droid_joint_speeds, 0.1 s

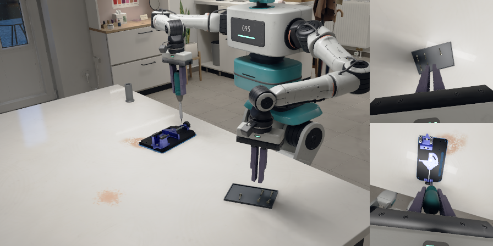R joints 96 43 -90 119 -84 92 61, 380 -153 182, 0 0 -100, 26 -97 0, 35. L joints 57 68 -62 90 -98 86 49, 455 423 64, 0 -6 -100, 50 -87 5, 9. Torso joints 343. Base. Camera 1173 1240 703, -46 -80 -38, -85 52 -6

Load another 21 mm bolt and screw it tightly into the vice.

[0.00, 0.00, 0.00, -0.01, 0.00, 0.00, -0.01, 0.80, -0.08, -0.09, -0.08, -0.14, -0.17, -0.08, 0.11, 0.93, 0.000, 0.000, 0.000, 0.00]
